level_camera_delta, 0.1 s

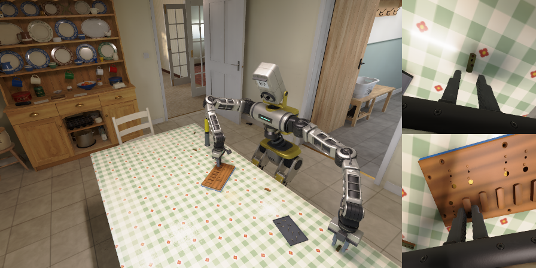R 82 895 1225, 0 100 0, -47 0 -88, 11. L 556 898 604, 0 100 0, 65 0 -76, 29. Base. Camera 936, -2 47 88, 100 5 0

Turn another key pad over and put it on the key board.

R500500500500500500489 L500504500 B500500500
